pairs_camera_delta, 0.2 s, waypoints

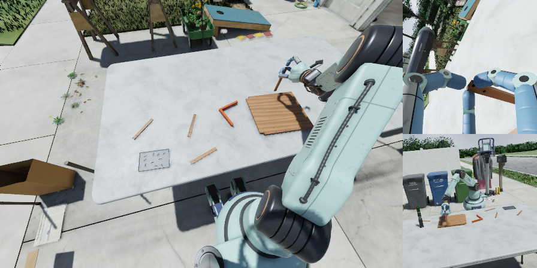R 467 -370 743, -14 -65 75, 5 75 66, 15, tips 0 -14 131, 14 6 132, -15 6 132. Base. Head -14 62. Camera 650, 0 -47 -88

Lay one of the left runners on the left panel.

position x=+4 y=+32 z=+2 rotation rx=+0.0 ry=+0.1 rz=+0.1 grip=-14 thumb thumb_x=+0 thumb_y=+0 thumb_z=+0 index index_x=-4 index_y=-1 index_z=-2 middle middle_x=+4 middle_y=-1 middle_z=-2 | base forward=+0 left=+0 turn_left=+0.0 | head pan=-0.1 tilt=-0.1
